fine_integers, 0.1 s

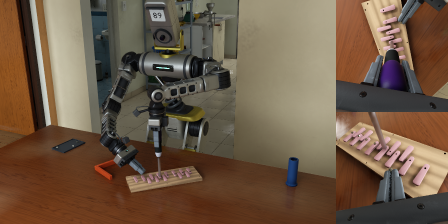R 524 99 33, 3 82 -57, 100 -3 0, 2. L 519 181 182, -1 1 -100, -97 -26 0, 34. Base. Camera 1817 891 829, -84 -43 -33, -45 89 -2
52360,9909,3328,-16695,-16209,-8732,189,51885,18103,18239,-24909,19104,130,3424,0,0,0

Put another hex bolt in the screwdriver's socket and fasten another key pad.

52434,10029,2532,-16744,-16225,-8736,365,51864,18140,17416,-24914,19128,95,2395,-16,1,0
